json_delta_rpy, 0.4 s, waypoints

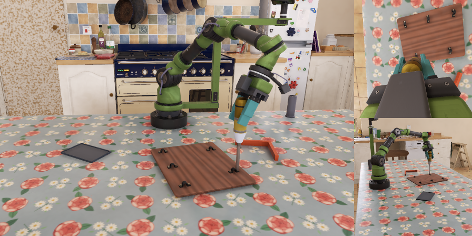R 497 166 180, 12 -42 -90, -98 -22 -3, 41. Camera 1259 -83 433, -95 9 -31, 9 100 1

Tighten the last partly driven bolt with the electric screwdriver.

{"arm": {"position": {"x": 0.1, "y": -0.1, "z": -3.9}, "rotation": {"roll": -0.1, "pitch": 0.0, "yaw": 0.0}, "grip": 0.01}}
